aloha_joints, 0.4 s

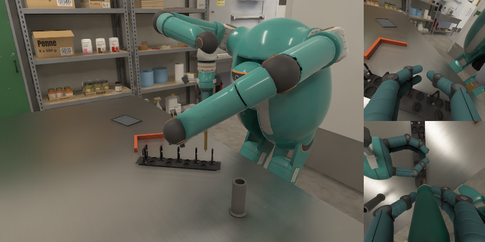R joints 115 34 -86 106 -80 76 45, 374 42 955, 2 2 -100, -65 -76 -3, 26, tips 0 -22 144, 12 21 146, -12 22 147. L joints 94 38 -105 66 -8 69 168, 438 -9 864, -53 -71 -47, -85 48 23, 8, tips 0 13 146, 12 -12 147, -12 -13 147. Torso joints 460. Base. Camera 889 732 1259, -48 -80 -36, -85 52 -2
[1.639, 0.656, -1.838, 1.144, -0.148, 1.198, 2.930, 0.07, 0.000, 0.013, 0.146, 0.012, -0.012, 0.147, -0.012, -0.013, 0.147, 2.000, 0.589, -1.502, 1.852, -1.401, 1.329, 0.790, 0.21, 0.000, -0.022, 0.144, 0.012, 0.021, 0.146, -0.012, 0.022, 0.147, 0.460, 0.000, 0.000, 0.000]

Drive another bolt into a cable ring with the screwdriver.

[1.638, 0.656, -1.838, 1.145, -0.148, 1.197, 2.930, 0.07, 0.000, 0.013, 0.146, 0.012, -0.012, 0.147, -0.012, -0.013, 0.147, 1.959, 0.556, -1.537, 1.863, -1.468, 1.287, 0.825, 0.09, 0.000, 0.006, 0.131, 0.012, 0.001, 0.139, -0.012, 0.000, 0.139, 0.460, 0.000, 0.000, 0.000]
